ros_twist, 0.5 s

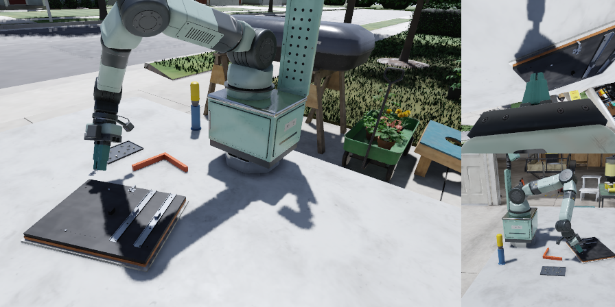R 434 -242 75, 46 30 -84, -32 93 16, 2. Camera 778 489 527, -70 -53 -48, -61 79 3

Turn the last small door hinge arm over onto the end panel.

twist: {linear: {x: -0.020, y: -0.033, z: -0.054}, angular: {x: -0.17, y: -0.26, z: 0.15}}
gripper: {position: 0.000}
